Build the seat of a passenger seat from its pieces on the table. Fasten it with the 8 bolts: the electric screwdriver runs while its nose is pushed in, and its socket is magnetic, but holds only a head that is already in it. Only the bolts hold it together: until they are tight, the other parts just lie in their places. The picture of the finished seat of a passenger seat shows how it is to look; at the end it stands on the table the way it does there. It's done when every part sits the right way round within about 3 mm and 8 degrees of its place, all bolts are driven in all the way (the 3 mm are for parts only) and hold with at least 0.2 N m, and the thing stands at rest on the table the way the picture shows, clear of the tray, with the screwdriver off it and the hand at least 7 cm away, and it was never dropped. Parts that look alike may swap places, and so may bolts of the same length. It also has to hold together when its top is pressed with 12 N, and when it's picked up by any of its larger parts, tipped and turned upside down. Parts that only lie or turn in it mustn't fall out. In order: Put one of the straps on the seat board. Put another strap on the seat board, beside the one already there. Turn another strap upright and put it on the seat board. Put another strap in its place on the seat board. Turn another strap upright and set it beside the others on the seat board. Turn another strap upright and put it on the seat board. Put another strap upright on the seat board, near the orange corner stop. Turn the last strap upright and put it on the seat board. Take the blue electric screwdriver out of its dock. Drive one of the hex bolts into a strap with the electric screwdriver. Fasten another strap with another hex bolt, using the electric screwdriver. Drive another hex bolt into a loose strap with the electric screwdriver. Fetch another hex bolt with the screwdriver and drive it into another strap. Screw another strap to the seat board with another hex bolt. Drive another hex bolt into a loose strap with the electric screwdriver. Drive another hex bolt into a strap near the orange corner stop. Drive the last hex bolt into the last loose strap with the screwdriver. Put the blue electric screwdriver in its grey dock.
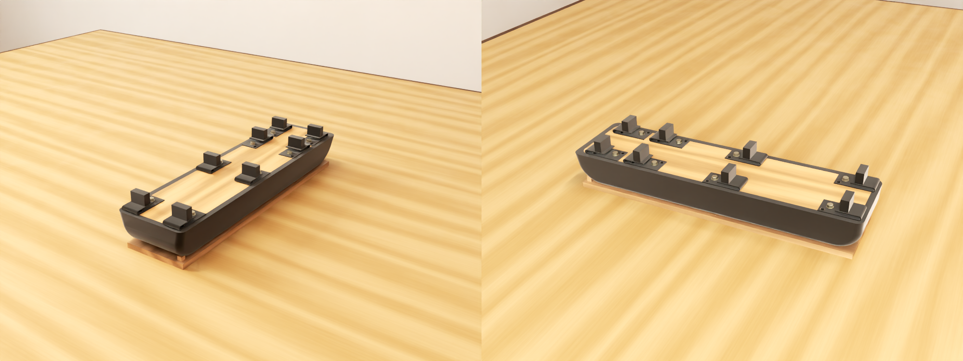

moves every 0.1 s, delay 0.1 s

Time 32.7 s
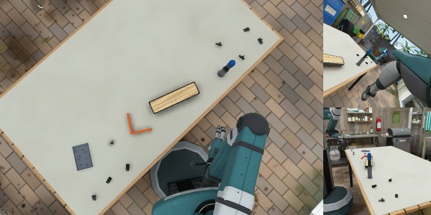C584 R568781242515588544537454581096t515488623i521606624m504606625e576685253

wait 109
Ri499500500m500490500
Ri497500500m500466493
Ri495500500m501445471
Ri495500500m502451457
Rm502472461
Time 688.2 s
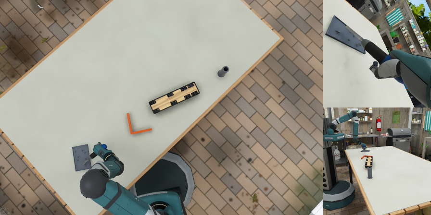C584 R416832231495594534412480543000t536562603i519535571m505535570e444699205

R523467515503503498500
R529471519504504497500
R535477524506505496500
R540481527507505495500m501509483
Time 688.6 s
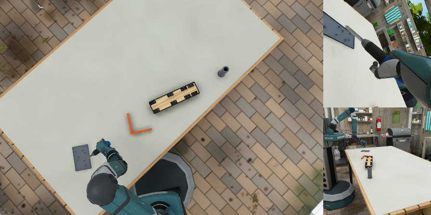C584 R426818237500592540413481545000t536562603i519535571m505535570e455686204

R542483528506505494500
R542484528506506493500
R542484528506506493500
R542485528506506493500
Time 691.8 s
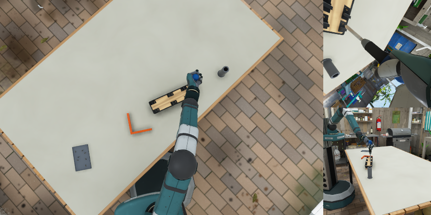C584 R557787327578530555437533571000t536562603i520535571m505535570e519692223

R498502500
hold
hold
hold
hold
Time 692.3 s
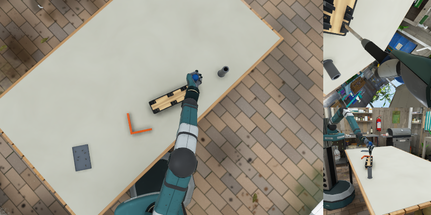C584 R557789327578530555437533570000t536562603i520535571m505535570e519694223

hold
hold
hold
hold
hold
hold
hold
hold
hold
hold
hold
Rm501509483
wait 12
Ri502509484
hold
hold
hold
hold
hold
hold
Ri501510485
hold
hold
hold
R499500500
R499501501500500501500
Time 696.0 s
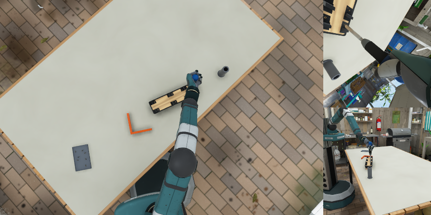C584 R557789327578530555437533570000t536562603i520535571m506535570e519694223

R499502502
R498504503
R498505503
R498505502
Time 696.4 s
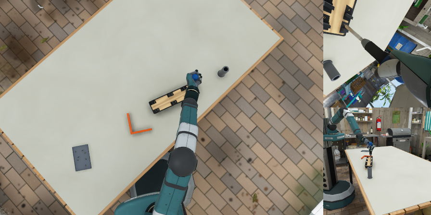C584 R556791328578530556437532571000t536562603i520535571m506535570e519695224

R498504501
R498502500
R499501500
R499501500
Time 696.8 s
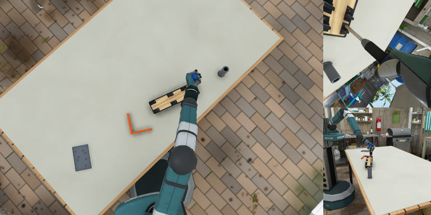C584 R556793328577530556437532570000t536562603i520535571m506535570e519697225

hold
hold
Rm500509483
hold
hold
Ri502510486
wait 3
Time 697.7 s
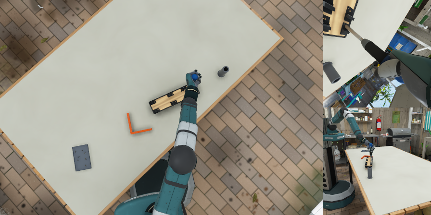C584 R556793328578530556437532570000t536562603i520535571m506536570e519697225

hold
hold
hold
hold
hold
hold
hold
hold
Rm501509484
hold
hold
R499500500
hold
Ri501510485
hold
Rm501509483
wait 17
R500500500
R500501500i502510486
R500502500
R498502499
R496502496500499500500
R499502497500500500500
R506502500
